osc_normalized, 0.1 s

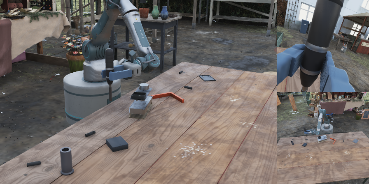R 422 -466 283, -33 -94 -1, -94 33 1, 30. Base. Camera 1201 -1588 703, -46 82 -34, 87 49 1

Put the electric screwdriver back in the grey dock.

[0.008, -0.135, -0.013, 0.011, -0.003, -0.007, 1.00, 0.000, 0.000, 0.000]
